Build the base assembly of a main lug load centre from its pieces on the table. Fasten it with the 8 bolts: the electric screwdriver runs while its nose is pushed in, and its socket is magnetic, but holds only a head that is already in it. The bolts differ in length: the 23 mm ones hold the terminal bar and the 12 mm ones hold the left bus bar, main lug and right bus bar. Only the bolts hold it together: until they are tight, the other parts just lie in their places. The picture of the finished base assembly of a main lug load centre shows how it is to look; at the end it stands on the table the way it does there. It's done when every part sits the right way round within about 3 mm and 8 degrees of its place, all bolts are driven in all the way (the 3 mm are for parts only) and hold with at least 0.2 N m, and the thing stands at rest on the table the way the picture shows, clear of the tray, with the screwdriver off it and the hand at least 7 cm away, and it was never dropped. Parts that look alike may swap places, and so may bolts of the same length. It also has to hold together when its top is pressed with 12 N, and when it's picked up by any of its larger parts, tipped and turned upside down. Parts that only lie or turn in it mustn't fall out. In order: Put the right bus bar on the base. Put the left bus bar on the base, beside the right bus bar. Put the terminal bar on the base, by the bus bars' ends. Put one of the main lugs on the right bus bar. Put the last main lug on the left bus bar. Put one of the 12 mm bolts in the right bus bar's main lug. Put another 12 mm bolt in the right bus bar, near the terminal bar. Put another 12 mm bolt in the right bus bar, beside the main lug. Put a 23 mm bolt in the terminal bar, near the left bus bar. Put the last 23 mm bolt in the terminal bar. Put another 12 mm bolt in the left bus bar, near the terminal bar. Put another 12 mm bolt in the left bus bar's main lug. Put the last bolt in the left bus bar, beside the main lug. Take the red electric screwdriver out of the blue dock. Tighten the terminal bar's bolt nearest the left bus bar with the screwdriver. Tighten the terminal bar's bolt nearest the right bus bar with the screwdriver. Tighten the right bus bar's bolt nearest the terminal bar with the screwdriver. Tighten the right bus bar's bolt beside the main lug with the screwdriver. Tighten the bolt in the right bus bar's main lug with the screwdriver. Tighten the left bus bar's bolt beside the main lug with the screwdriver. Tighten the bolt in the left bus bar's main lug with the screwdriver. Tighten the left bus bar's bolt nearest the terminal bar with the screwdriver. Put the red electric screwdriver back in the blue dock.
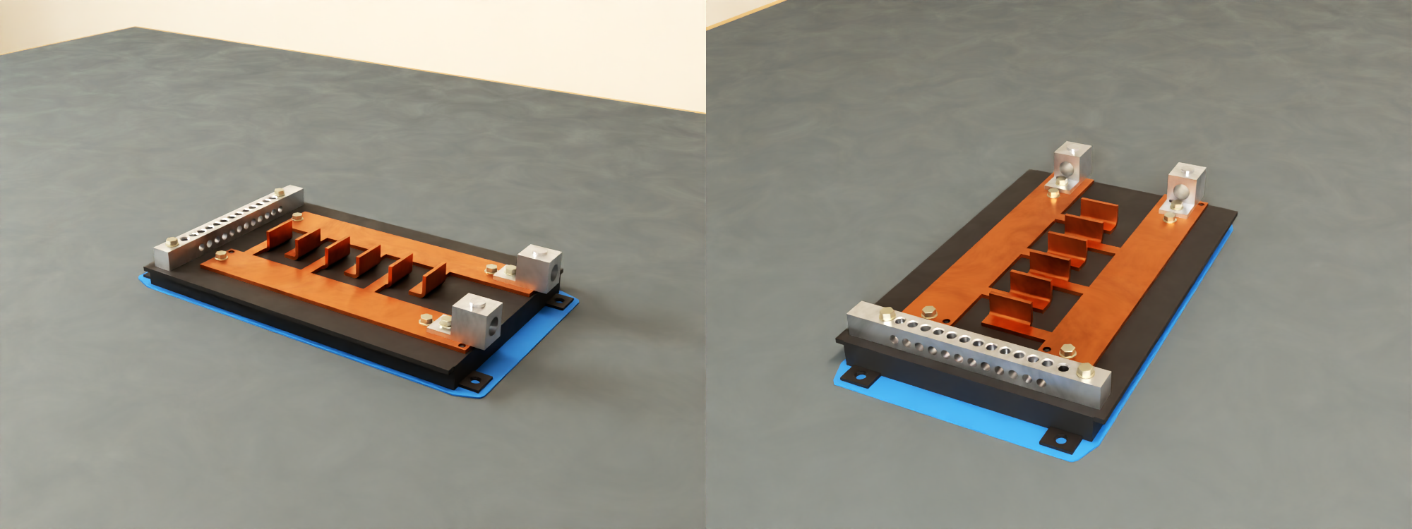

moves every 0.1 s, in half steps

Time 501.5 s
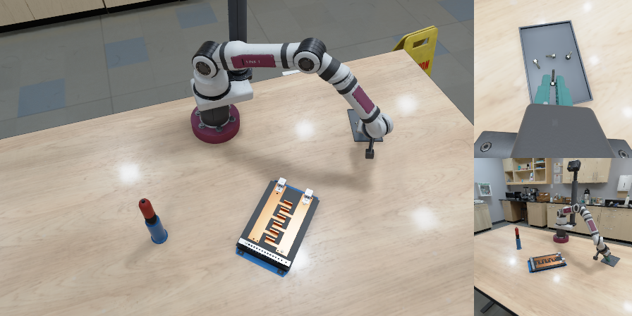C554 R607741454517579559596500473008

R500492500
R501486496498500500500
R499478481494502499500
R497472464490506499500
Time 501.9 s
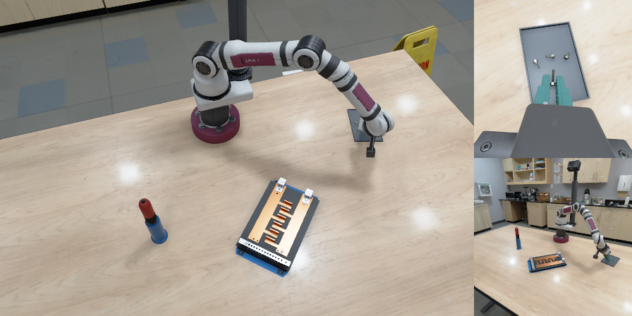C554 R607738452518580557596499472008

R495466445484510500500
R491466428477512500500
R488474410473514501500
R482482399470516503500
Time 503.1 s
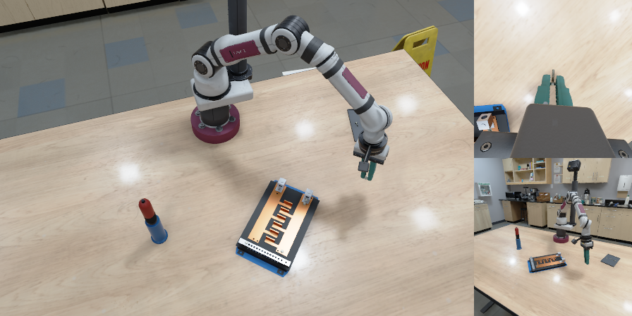C554 R592724393515599495583484447008

R441492409471516517500
R438496410472516520500
R433500413474518522500
R428502418474518522500
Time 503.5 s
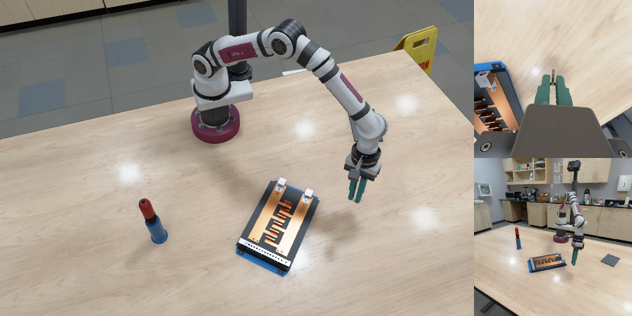C554 R578723373500597475579485440008

R425500421475516525500
R423498423477516525500
R424498425479518526500
R423500429481518528500
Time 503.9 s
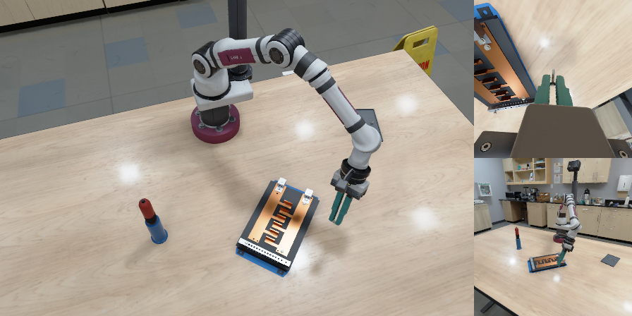C554 R564723359483591463574487434008

R420504432482518529500
R415506435482516529500
R414504441484516529500
R418502448486516530500
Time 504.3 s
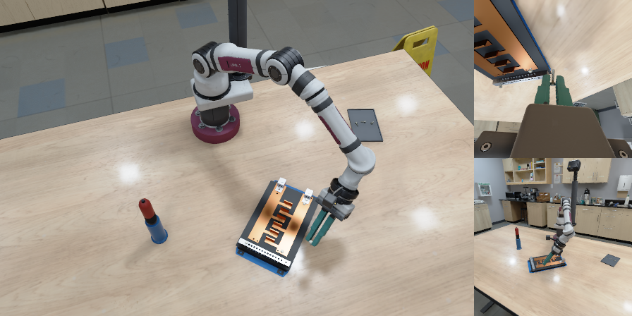C554 R544724343458580456566494425008

R430510458489514526500
R444518467491512520500
R462522478495508513500
R478522488496504507500
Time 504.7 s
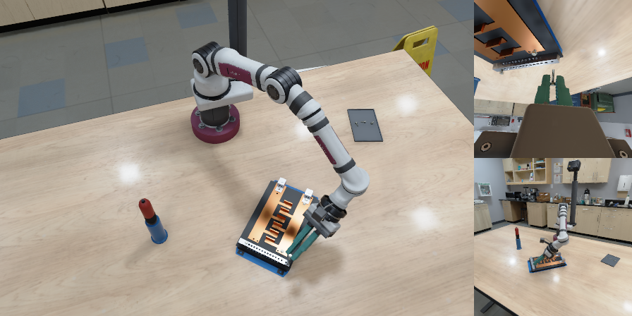C554 R532727336443570456560499420008

R491518496
R496514499
hold
hold
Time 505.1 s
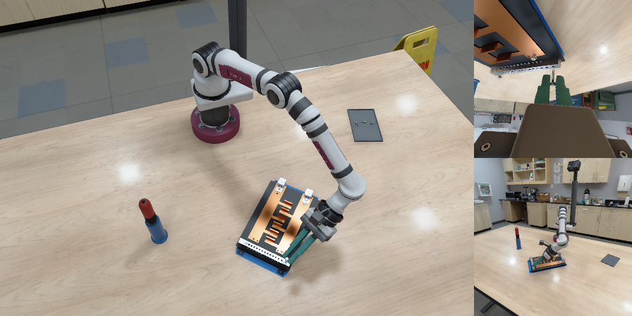C554 R531730335442569456560499420008

hold
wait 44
R500502502
R500506502
hold
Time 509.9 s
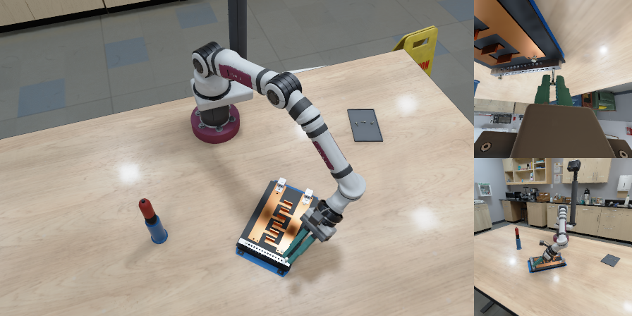C554 R531731335442569456560499420008

R500504500
R502504500
R502502499
hold
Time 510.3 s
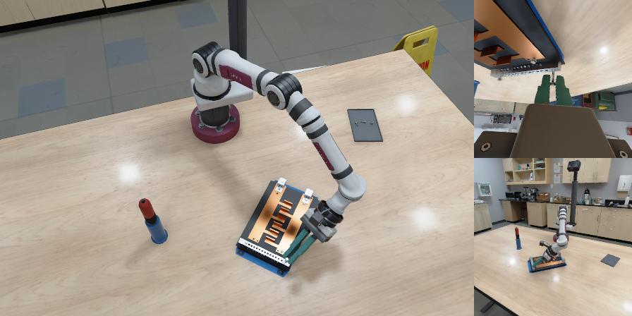C554 R531731335442569456559499420008

R502502500
R501502502
hold
R500500502
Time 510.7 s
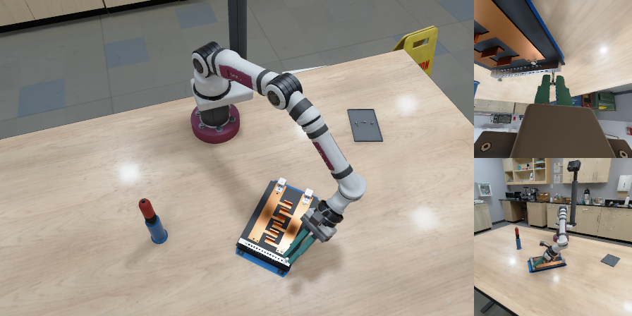C554 R531731335442569456560499420008

hold
R498500500
hold
R499500498
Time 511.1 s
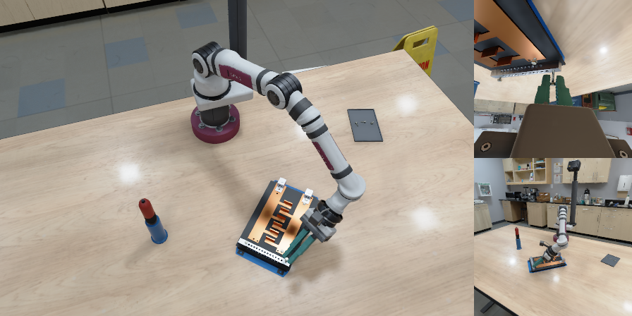C554 R531731335442569456560499420008

R499500498
hold
hold
R500504500
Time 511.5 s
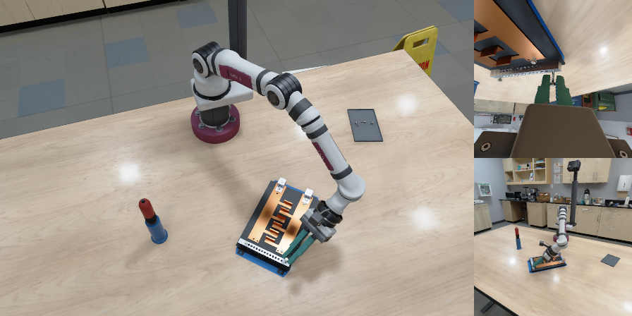C554 R531731335442569456560499420008

R500508500
R500508500
R500508500
R500508500
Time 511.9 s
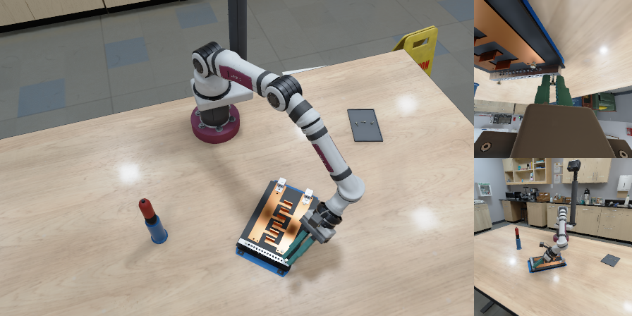C554 R531733335442569456560499420008

R500508500
hold
hold
R500500500
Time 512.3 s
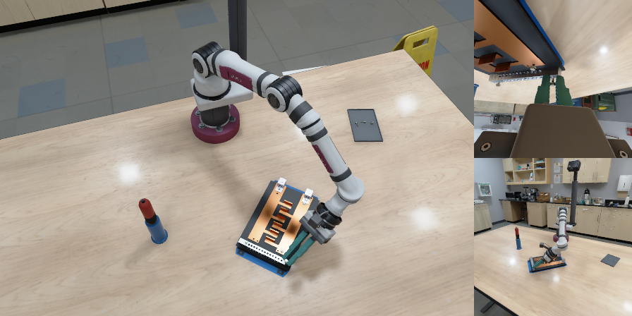C554 R531734335442569456560499420008

hold
hold
hold
hold
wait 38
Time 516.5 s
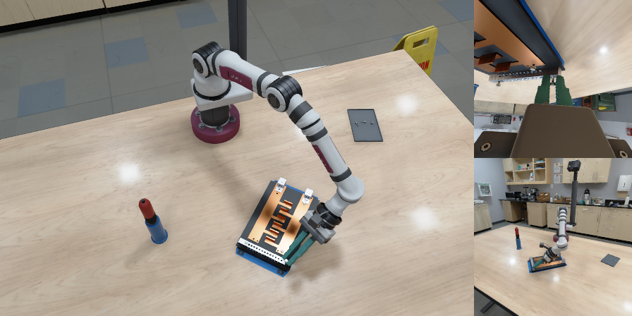C554 R531734335442569456560499420008

R500500500500500500514
R500500500500500500507
hold
hold
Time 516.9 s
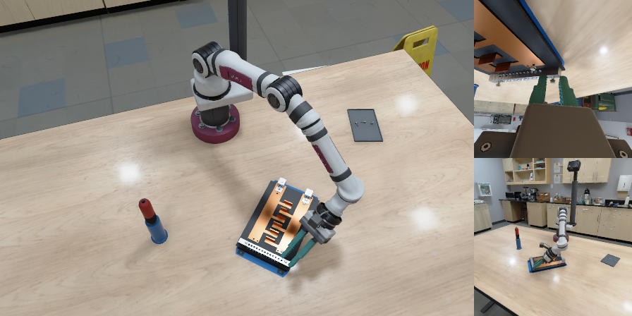C554 R531734335442569456560499420015

hold
hold
hold
hold
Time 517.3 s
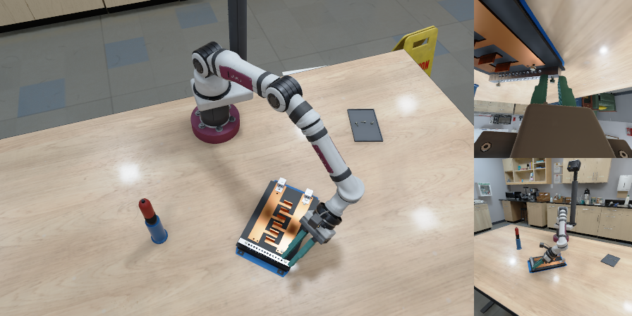C554 R531734335442569456560499420015

hold
hold
hold
hold
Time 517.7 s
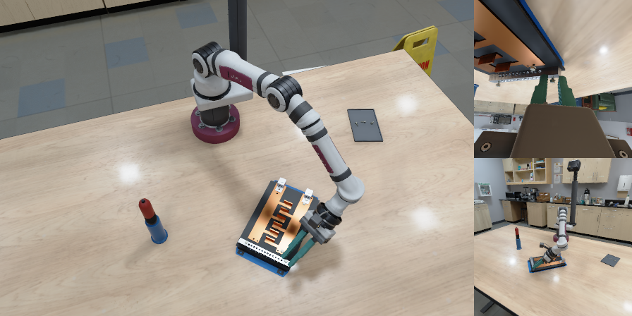C554 R531734335442569456560499420015

hold
hold
hold
hold
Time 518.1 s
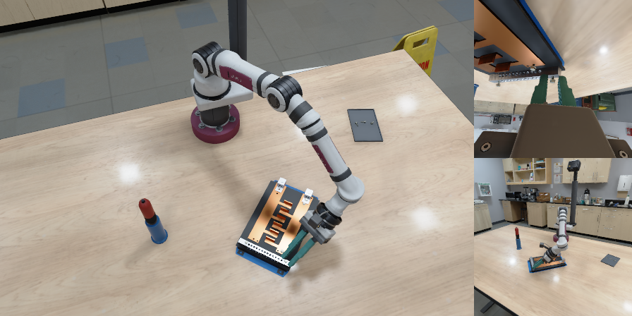C554 R531734335442569456560499420015

hold
hold
hold
hold
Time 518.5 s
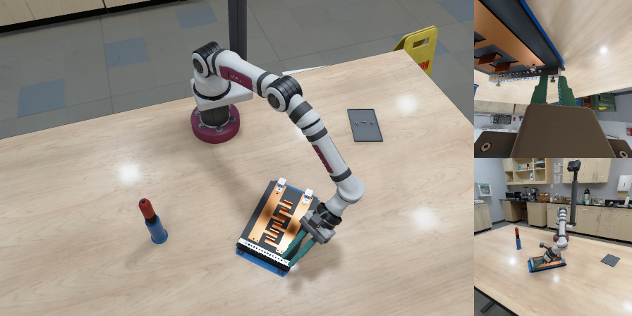C554 R531734335442569456560499420015

hold
hold
hold
hold
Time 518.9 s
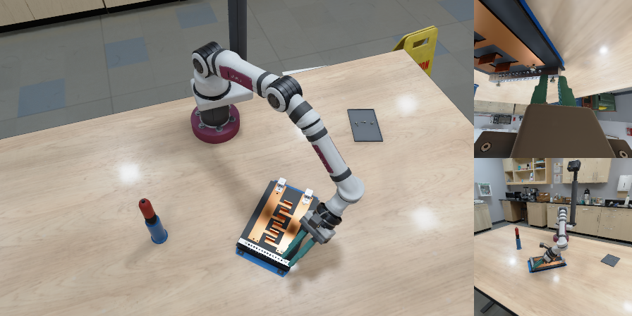C554 R531734335442569456560499420015

hold
hold
hold
hold
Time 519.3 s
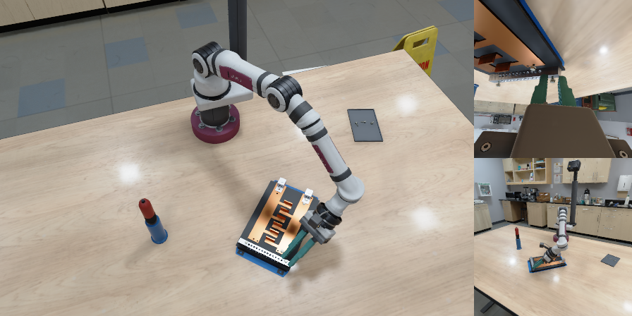C554 R531734335442569456560499420015

hold
hold
hold
hold
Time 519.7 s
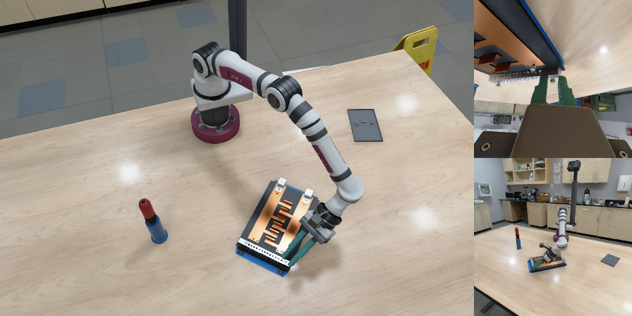C554 R531734335442569456560499420015

hold
hold
hold
hold
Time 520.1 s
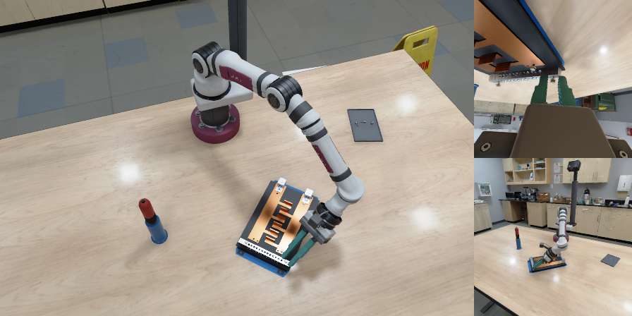C554 R531734335442569456560499420015

hold
hold
hold
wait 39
R503498503
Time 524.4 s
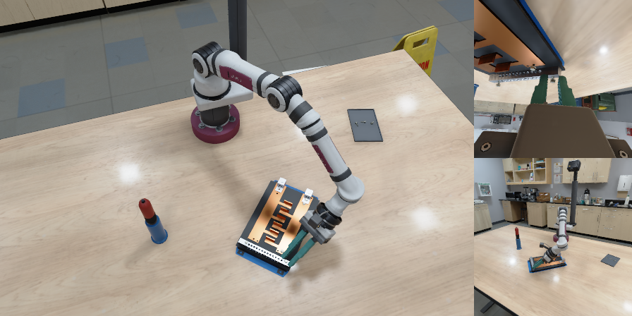C554 R531734335442569456560499420015

R507494504
R516490508497504495500
R527486515492510490500
R543482525488518483500
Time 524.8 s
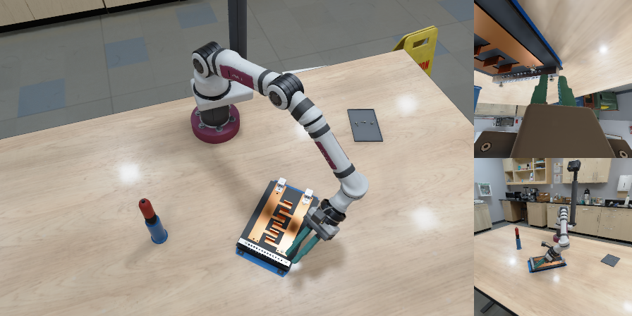C554 R533732337443569456558496419015

R562478534480526472500
R574480543474538463500
R577482548470548453500
R578484551470552449500
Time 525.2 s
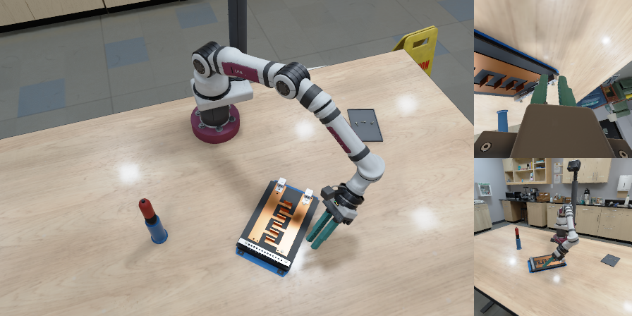C554 R549727346451576456528467410015

R577484554471556449500
R576486560475560450500
R577486563480562450500
R576490567481564452500
